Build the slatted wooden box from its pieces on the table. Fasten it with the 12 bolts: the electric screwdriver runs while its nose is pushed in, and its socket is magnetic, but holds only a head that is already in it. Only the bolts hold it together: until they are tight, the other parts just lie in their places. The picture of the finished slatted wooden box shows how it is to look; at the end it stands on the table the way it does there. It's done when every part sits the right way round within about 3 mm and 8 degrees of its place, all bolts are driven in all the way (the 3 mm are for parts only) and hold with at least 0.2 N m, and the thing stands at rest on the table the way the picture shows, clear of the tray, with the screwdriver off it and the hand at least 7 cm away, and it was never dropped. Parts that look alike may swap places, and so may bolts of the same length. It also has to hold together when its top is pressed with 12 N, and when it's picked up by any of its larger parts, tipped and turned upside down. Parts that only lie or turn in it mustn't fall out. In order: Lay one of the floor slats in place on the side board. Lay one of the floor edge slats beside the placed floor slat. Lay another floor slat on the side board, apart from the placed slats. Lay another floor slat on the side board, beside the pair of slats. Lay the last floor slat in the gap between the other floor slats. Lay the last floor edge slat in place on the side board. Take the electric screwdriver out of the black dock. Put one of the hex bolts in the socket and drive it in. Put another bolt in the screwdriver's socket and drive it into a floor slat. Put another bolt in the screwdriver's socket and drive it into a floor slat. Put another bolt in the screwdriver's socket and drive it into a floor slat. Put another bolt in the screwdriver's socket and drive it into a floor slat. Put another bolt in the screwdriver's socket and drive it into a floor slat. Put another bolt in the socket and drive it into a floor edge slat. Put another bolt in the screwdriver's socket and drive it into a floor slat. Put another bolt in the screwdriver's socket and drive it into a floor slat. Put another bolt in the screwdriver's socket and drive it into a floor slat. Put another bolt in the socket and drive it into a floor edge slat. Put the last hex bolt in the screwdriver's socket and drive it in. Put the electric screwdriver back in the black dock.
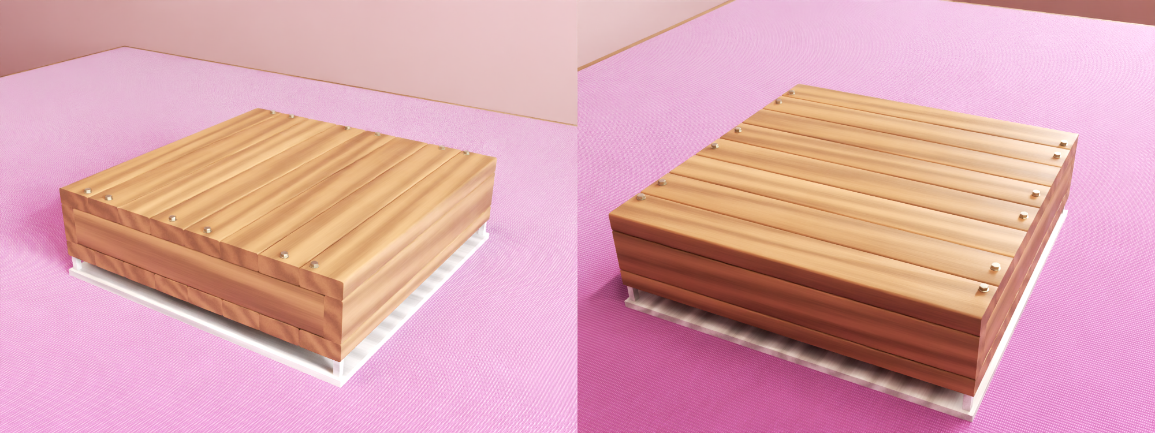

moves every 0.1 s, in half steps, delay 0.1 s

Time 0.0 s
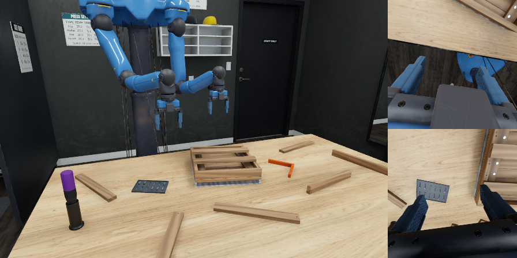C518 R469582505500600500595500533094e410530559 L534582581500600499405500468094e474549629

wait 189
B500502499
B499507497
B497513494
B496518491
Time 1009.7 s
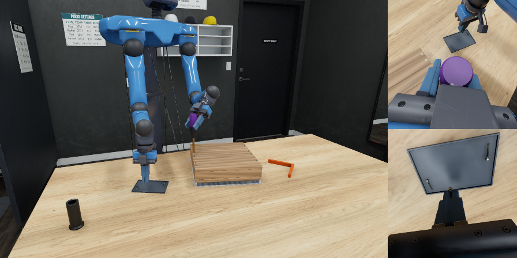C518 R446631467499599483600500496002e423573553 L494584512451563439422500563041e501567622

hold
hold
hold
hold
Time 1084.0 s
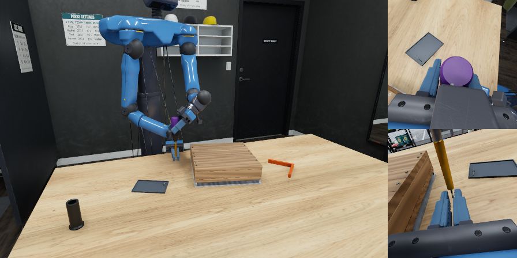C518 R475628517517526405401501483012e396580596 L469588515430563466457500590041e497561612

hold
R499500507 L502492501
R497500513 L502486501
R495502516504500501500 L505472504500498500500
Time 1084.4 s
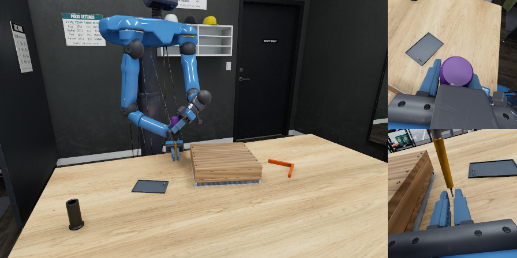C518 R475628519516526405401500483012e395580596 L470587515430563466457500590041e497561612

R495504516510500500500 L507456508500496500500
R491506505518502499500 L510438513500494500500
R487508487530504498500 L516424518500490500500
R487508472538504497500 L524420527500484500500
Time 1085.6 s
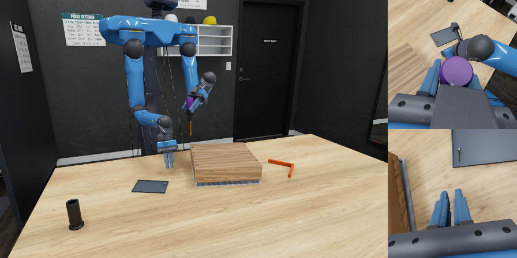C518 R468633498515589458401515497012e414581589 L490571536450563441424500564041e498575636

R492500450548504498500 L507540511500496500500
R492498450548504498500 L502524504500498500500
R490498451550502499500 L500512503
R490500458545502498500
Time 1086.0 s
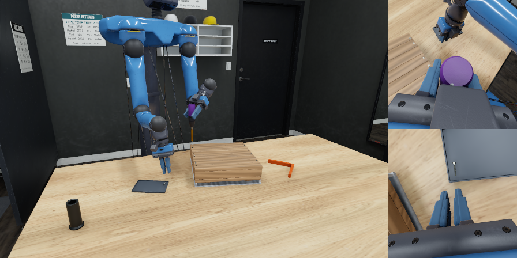C518 R466633487516598493401516505012e424577564 L491578537451563439422500563041e497576640

R492506465537504499500
R494512475527502498500
R497516485518502499500
R498518493
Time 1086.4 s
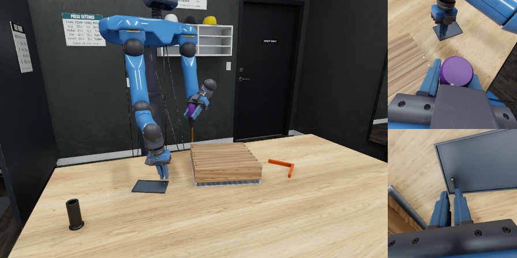C518 R464636481517597515402516510012e428569547 L491578537451563439422500563041e497576640

R501514498
hold
hold
R499500502
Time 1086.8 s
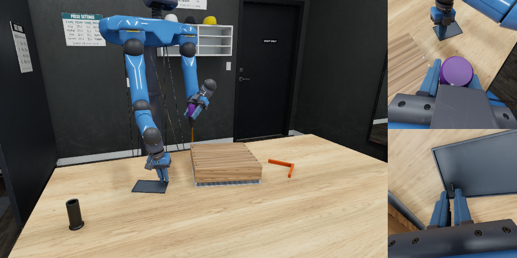C518 R465637481517597515402516511012e428568546 L491578537451563439422500563041e497576640

hold
hold
hold
hold
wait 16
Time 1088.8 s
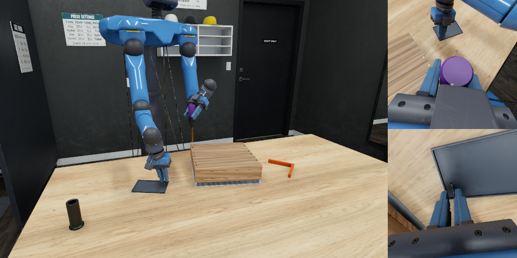C518 R465638481517597515402516511012e428568546 L491578537451563439422500563041e497576640

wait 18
R500500500 L499500502
R499504502 L499502504
R499508502 L499504504
R500512500 L500504503
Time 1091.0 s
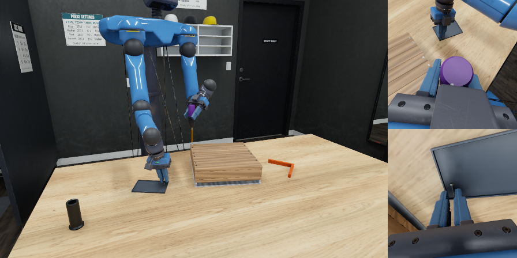C518 R464639481517597515402516511012e428568546 L491578538451563439422500563041e496577641

R498510499 L499504502
R494506501 L499504502
R492502501
R492502501
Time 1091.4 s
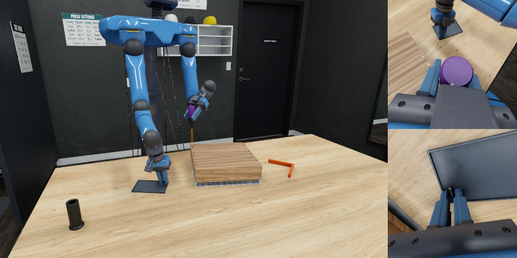C518 R464640481517597515402516510012e428568546 L491580538451563439422500563041e496577641

R493502502500500503500
R493502502501500508500 L500498500
R496502502502500514500
R497504500502500517500
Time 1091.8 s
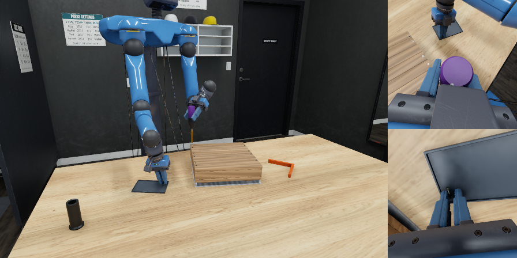C518 R463641481512598516401510511012e429567545 L491580538451563439422500563041e496577641

R499504502503500515500
R499502502503500512500
R499502502501500508500
hold
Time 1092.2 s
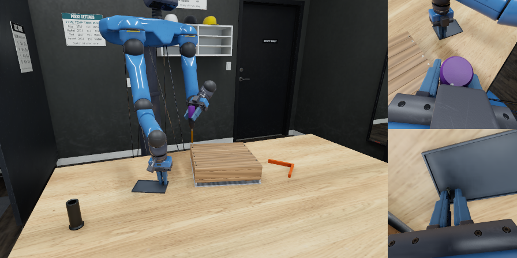C518 R463641481503598517401501510012e432565543 L491580538451563439422500563041e496577641

hold
hold
hold
hold
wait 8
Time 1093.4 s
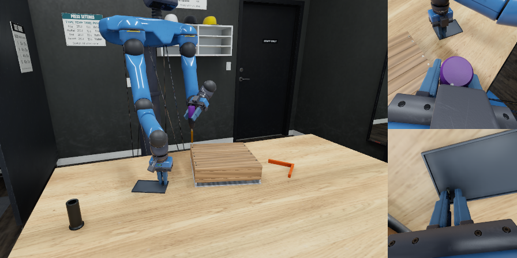C518 R463641481502599517401500511012e432565543 L491580538451563439422500563041e496577641

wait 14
R500502500500500500497 L499500502
L499506502
L500510500
L500512500
R500502500500500500497 L502510501
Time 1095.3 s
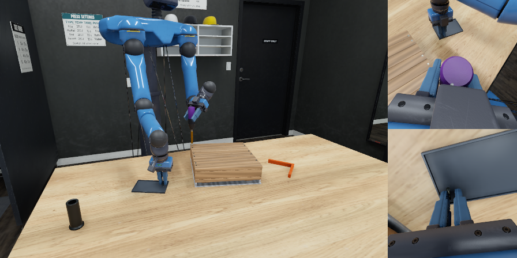C518 R463641481502599517401500511008e432565543 L491581538451563439422500563041e496577642

R500502500500500500497 L502508501
L502504501
R500502500500500500497 L502504501
L500508500
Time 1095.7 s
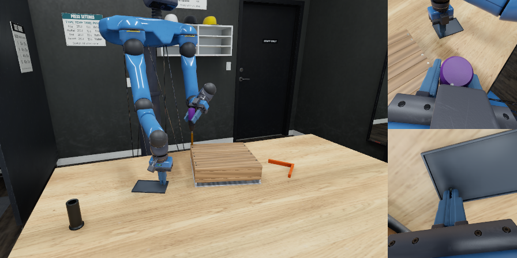C518 R463641481502599517401500511002e432565543 L491583538451563439422500563041e496577643

L500510500
R502500501 L500510500
R502492501 L500510500
R500480500500500500505
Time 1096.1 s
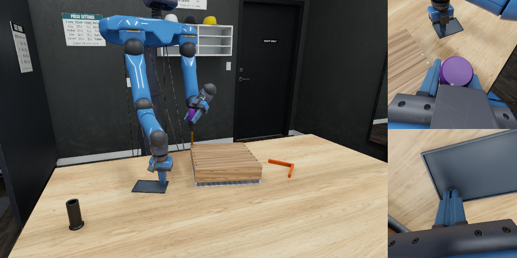C518 R463641481502599517401500511002e432566543 L491584538451562439422500563041e496577643

R500464500
R500456500 L499508502
R500462500
R500474500 L499508502503500500500
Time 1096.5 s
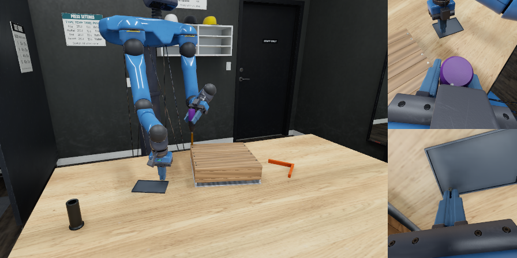C518 R462633481502599516401500511002e431567545 L491584538451562439422500563041e496577643

hold
hold
L499510502
hold
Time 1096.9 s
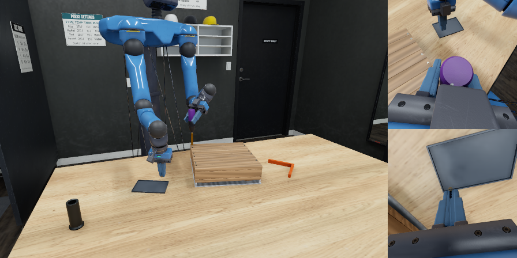C518 R462631481502599517401500511002e431567545 L491584538451563439422500563041e496577643

hold
hold
hold
hold
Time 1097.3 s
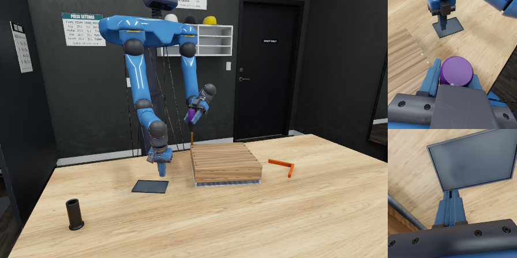C518 R462631481502599517401500511002e431567545 L491584538451563439422500563041e496577643

hold
hold
hold
hold
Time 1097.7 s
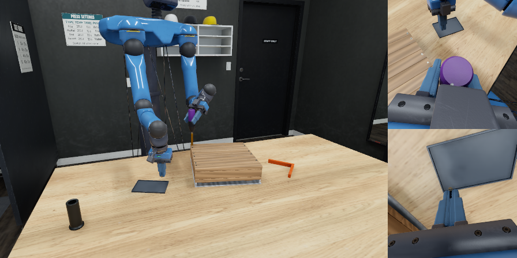C518 R462631481502599517401500511002e431567545 L491584538451563439422500563041e496577643

hold
hold
hold
hold
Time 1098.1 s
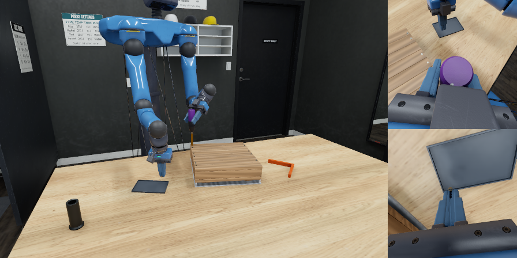C518 R462631481502599517401500511002e431567545 L491584538451563439422500563041e496577643

hold
hold
hold
hold
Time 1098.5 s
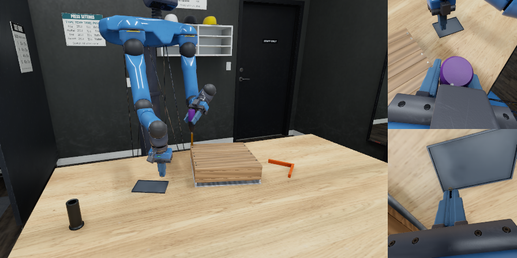C518 R462631481502599517401500511002e431567545 L491584538451563439422500563041e496577643

hold
hold
hold
hold
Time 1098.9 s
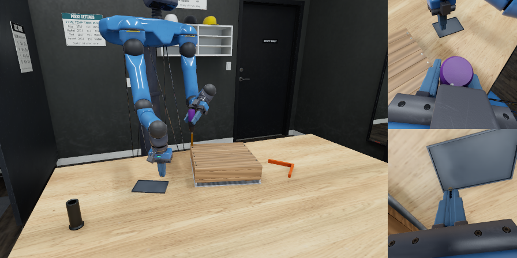C518 R462631481502599517401500511002e431567545 L491584538451563439422500563041e496577643

hold
hold
hold
hold
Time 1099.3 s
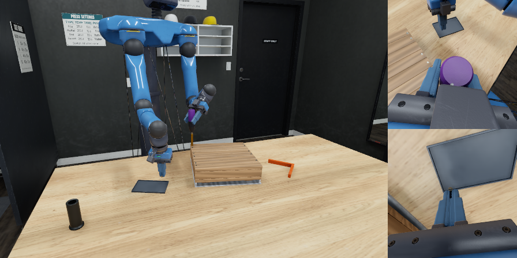C518 R462631481502599517401500511002e431567545 L491585538451563439422500563041e496577643

hold
hold
hold
hold
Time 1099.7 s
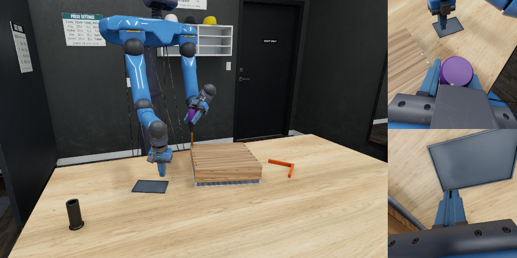C518 R462631481502599517401500511002e431567545 L491585538451563439422500563041e496577643

hold
hold
hold
hold
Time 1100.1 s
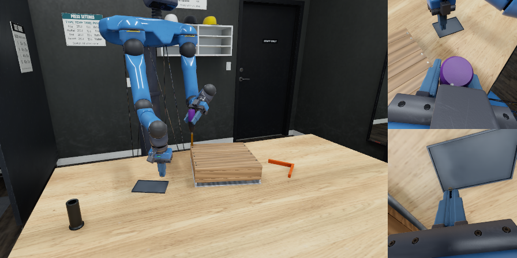C518 R462631481502599517401500511002e431567545 L491585538451563439422500563041e496577643

hold
hold
hold
hold
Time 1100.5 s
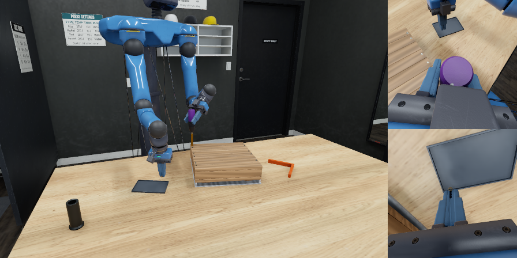C518 R462631481502599517401500511002e431567545 L491585538451563439422500563041e496577643

hold
hold
hold
hold
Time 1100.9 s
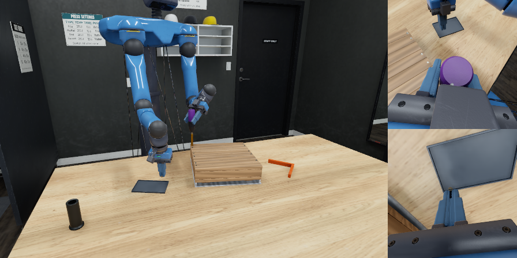C518 R462631481502599517401500511002e431567545 L491585538451563439422500563041e496577643

hold
hold
hold
hold
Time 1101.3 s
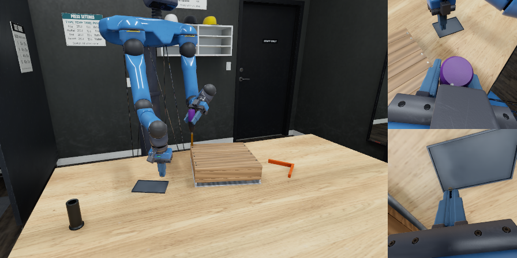C518 R462631481502599517401500511002e431567545 L491585538451563439422500563041e496577643

hold
hold
hold
hold
